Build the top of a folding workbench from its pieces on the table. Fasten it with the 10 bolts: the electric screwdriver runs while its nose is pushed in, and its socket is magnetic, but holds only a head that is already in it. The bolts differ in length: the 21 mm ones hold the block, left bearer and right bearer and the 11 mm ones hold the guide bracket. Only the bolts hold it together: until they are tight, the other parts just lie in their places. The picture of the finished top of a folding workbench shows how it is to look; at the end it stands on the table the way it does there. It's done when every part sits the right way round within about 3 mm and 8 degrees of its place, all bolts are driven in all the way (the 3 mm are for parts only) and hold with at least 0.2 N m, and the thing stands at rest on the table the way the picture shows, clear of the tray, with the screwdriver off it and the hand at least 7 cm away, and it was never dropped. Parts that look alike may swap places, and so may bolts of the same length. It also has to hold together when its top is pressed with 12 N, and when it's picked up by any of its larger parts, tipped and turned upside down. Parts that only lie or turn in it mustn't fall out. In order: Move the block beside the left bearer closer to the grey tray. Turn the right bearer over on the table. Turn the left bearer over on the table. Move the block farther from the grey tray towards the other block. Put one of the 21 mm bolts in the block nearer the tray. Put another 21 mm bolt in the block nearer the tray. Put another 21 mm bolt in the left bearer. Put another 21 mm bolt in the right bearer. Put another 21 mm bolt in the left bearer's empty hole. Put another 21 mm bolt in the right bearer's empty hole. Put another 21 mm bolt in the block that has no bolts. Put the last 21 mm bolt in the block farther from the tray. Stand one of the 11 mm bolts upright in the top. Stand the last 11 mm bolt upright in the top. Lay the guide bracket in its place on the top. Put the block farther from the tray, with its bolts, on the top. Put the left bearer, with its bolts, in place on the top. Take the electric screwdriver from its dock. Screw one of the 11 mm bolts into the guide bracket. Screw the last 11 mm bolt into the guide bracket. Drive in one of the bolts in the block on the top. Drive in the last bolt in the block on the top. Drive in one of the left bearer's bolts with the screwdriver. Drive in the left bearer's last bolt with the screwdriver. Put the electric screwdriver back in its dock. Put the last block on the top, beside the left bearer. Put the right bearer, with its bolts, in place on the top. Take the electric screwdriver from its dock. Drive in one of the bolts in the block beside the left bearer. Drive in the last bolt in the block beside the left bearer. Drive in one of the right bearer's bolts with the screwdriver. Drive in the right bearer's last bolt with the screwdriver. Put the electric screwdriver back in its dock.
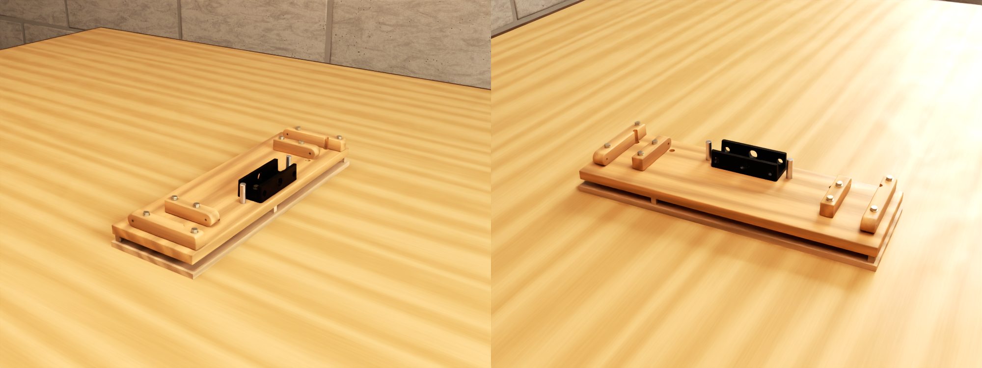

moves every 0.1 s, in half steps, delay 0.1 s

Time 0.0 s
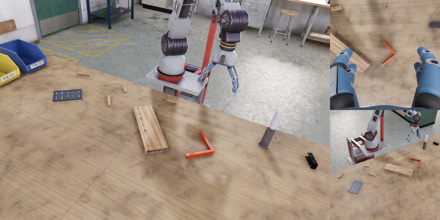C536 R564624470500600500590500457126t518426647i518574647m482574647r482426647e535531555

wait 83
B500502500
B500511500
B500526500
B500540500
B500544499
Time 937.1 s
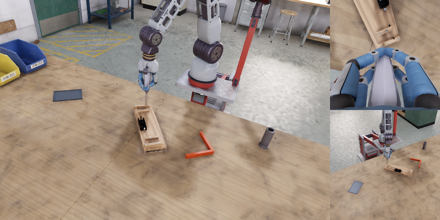C536 R489657507497600500400497509000t520495642i518504646m482502645r482493646e543526547

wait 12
R500502497503500498500
R498498494507500492500
R490498490510500484500
R480500485515500478500
R474500480519502472500
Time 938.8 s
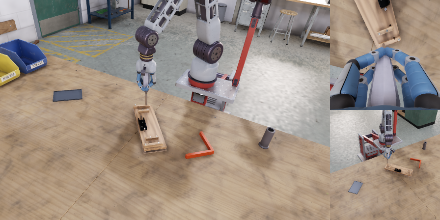C536 R487657505504600506400504509000t520495642i518504646m482503645r482493646e540528544

R466502476522500470500
R463506476522500467500
R466512476522500467500
R475510481519500475500
R484502487512500483500
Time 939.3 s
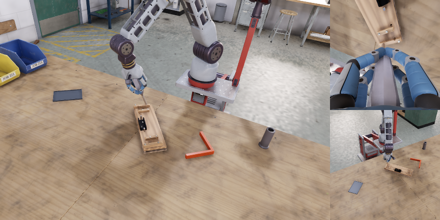C536 R480658500531592524405529513000t520495642i518505646m482502645r482493646e521540531

R496486495503500495500
R508472504495500507500
R512466508493504513500
R506476508494510512500
R499484508496522514500
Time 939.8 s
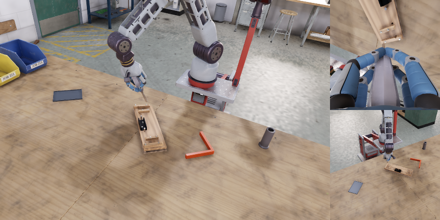C536 R480653500531592524405528515000t520495642i518505646m482502645r482493646e521540530

R499482511495534519500
R500478513495544527500
R502476512499552531500
R500478510499556531500
R498484507498558527500
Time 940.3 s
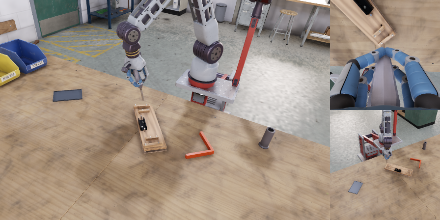C536 R480649502516598513413508548000t520495642i518505646m482502645r482493647e530533539

R494486505497558522500
R488490504495560519500
R488492504494554515500
R490496503496544511500
R493500501496532508500
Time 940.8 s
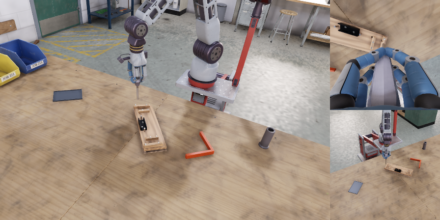C536 R477647504503600505447497585000t520495642i518505646m482502645r482493647e537528545

R496502501497518505500
R498502501500508503500
hold
R500500500
hold
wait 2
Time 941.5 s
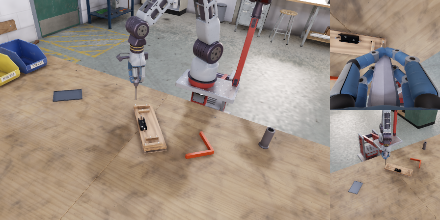C536 R476647504500600504458497591000t520495642i518505646m482502645r482493647e538528545

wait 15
R500502500
R499508498
R497516500
R497522500497500500500
R498522501
R500516500
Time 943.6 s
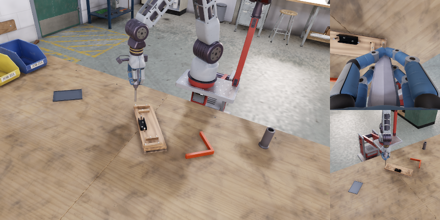C536 R476651504500600503458497591000t520495642i518505646m482502645r482493647e536529544

R500508500
hold
hold
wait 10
R500502500
R500508500
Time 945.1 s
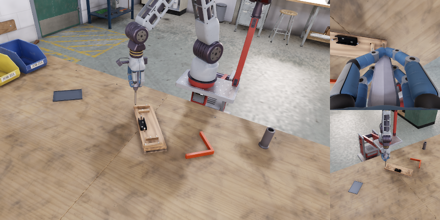C536 R476653504500600502458498591000t520495642i518505646m482502645r482493647e535529544

R500510500e500514497
R500508500
R500504500
R500496500
hold
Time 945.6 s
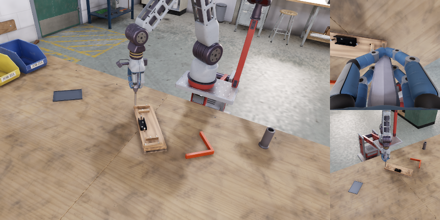C536 R476655504500600502458498591000t520495642i518505646m482502645r482493647e535531543

R500498500
hold
hold
hold
hold
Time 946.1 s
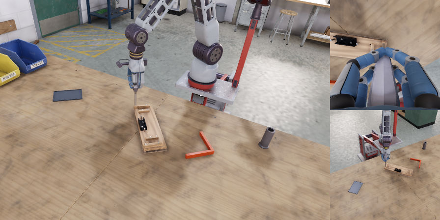C536 R476655504500600502458498591000t520495642i518505646m482502645r482493647e535531543

hold
hold
hold
hold
R500502500
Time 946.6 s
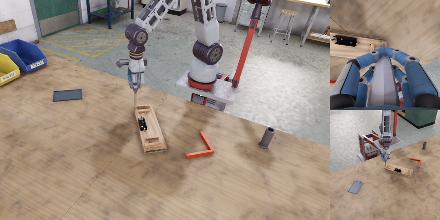C536 R476655504500600502458498591000t520495642i518505646m482502645r482493647e535531543

R500506500
R500510500
hold
hold
hold
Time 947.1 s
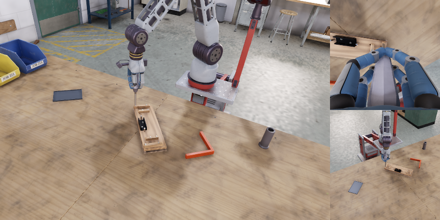C536 R476656504500600502458498591000t520495642i518505646m482502645r482493647e534531543

hold
hold
hold
R500506500
hold
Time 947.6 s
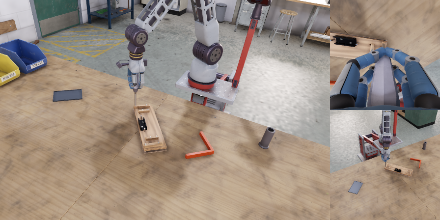C536 R476656504500600502458498591000t520496642i518505646m482502645r482493647e534531543

R500506500
hold
R500506500
hold
R500506500
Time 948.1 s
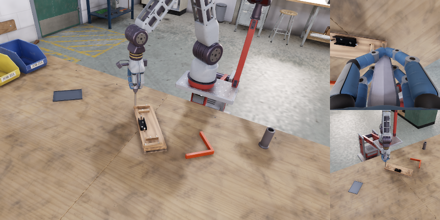C536 R475656504500600502458498591000t520496642i518505646m482502645r482493647e534531543

hold
hold
R500506500
hold
Rm500463473
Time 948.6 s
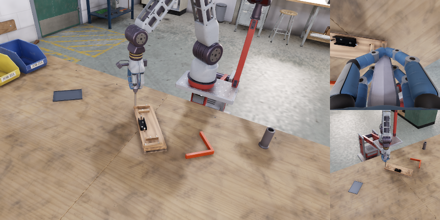C536 R475656504500600502458498591000t520496642i518505646m482502645r482493647e534531543

R503506500m500463472
hold
R500506500
hold
R500506500
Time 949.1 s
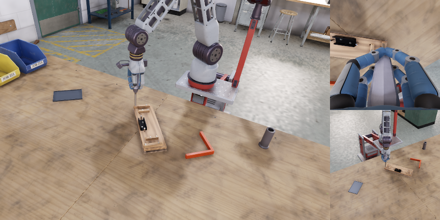C536 R476656504500600503458498591000t520496642i518505646m482502645r482493647e534531543

hold
hold
R500508500
hold
hold
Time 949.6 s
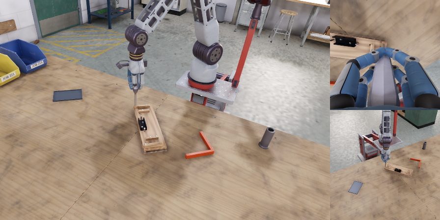C536 R476657504500600503458498591000t520496642i518505646m482502645r482493647e534532543

hold
hold
hold
hold
hold
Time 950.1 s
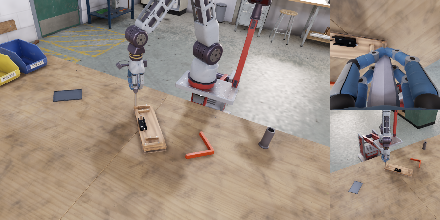C536 R475657504500600503458498591000t520496642i518505646m482502645r482493647e534532543

hold
R500506500
hold
hold
R501506502
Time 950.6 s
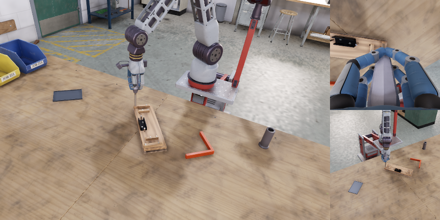C536 R475657504500600503458498591000t520496642i518505646m482502645r482493647e534532542

hold
R502506499
hold
R500506500
Rm500463472
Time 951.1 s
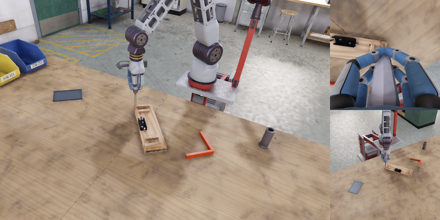C536 R476657503500600502458498591000t520495642i518504646m482503646r482493646e534532542

R500508500
hold
hold
hold
hold
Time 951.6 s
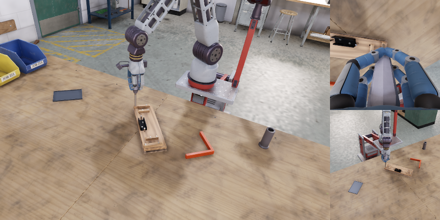C536 R476657504500600502458498591000t520495642i518504646m482502645r482493646e534532542

hold
hold
hold
hold
hold
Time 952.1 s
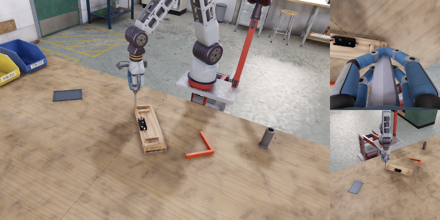C536 R476657504500600503458498591000t520495642i518504646m482502645r482493646e534532542

hold
hold
hold
hold
hold
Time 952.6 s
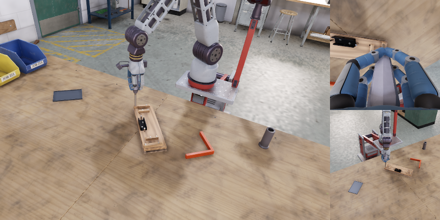C536 R476657504500600503458498591000t520495642i518504646m482502645r482493646e534532542

hold
hold
hold
hold
R499504498500500497500
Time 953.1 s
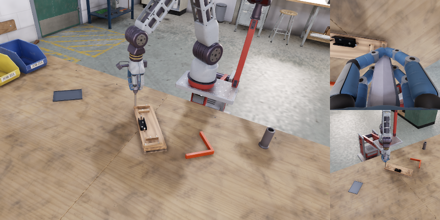C536 R476657504500600503458498591000t520495642i518504646m482502645r482493646e534532542

R495500494505500493500
R487498487510500487500
R481500482514500479500
R474504480517500474500
R470506478520500471500
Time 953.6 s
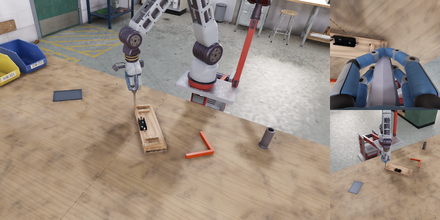C536 R473657501511599511458495590000t520495642i518505646m482502646r482493647e525537536

R469510476521500468500
R469514476522500467500
R474512483519500472500
R480504488514500482500
R492490496505502493500
